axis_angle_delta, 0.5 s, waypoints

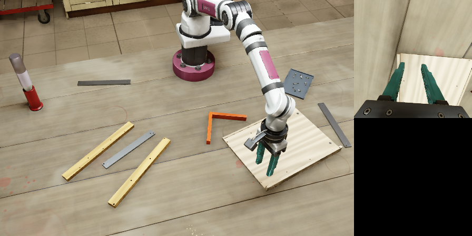R 554 47 820, 5 1 -100, -97 -23 -5, 39. Camera 1045 -352 1668, -65 18 -74, 26 97 0

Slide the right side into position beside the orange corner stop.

position: 3.3 2.1 -1.2; rotation: 0.21 -0.97 -0.08 3.4; gripper: 2.4
